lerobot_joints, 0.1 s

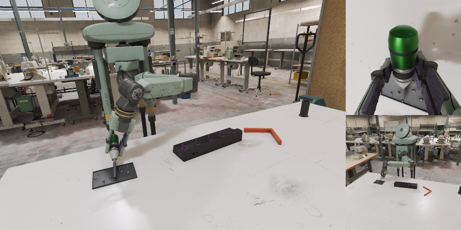R joints -46 88 84 112 74 80 115, 645 -168 61, -13 -37 -92, -2 93 -37, 37. Torso joints 599. Base. Camera 1355 -198 429, -87 35 -34, 39 92 -6
{"j1.pos": -46.1, "j2.pos": 87.9, "j3.pos": 84.3, "j4.pos": 112.2, "j5.pos": 73.7, "j6.pos": 79.6, "j7.pos": 115.0, "grip.pos": 31, "t1.pos": 599.3, "forward.pos": 0.0, "left.pos": 0.0, "turn_left.pos": 0.0}

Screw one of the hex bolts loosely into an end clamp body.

{"j1.pos": -45.8, "j2.pos": 88.0, "j3.pos": 84.3, "j4.pos": 111.8, "j5.pos": 73.4, "j6.pos": 79.8, "j7.pos": 115.0, "grip.pos": 17, "t1.pos": 599.3, "forward.pos": 0.1, "left.pos": 0.0, "turn_left.pos": 0.0}
